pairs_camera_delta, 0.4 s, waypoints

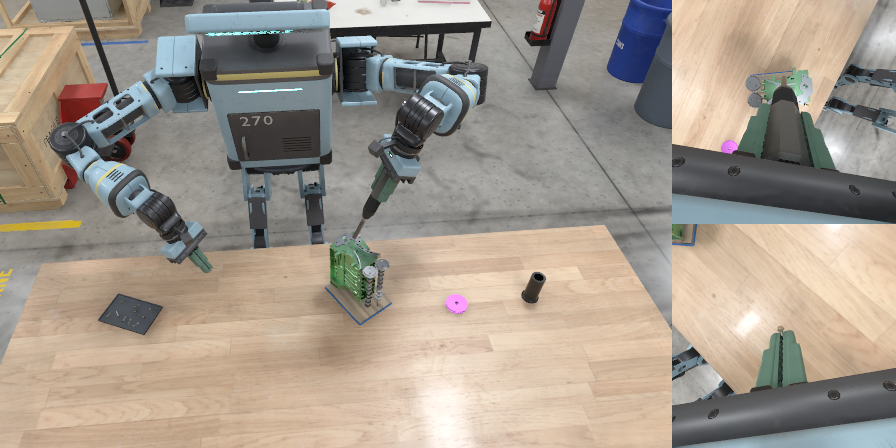R -349 116 1346, 46 72 52, -51 69 -51, 2. L 102 -76 1150, -34 69 64, -32 -73 61, 31. Base. Camera 1191, 0 -69 -72

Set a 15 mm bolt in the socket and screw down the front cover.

R: position x=+133 y=-48 z=-27 rotation rx=-8.3 ry=-0.8 rz=-20.0 grip=-2 | L: position x=-116 y=-3 z=+12 rotation rx=+7.1 ry=-8.2 rz=+2.9 grip=-31
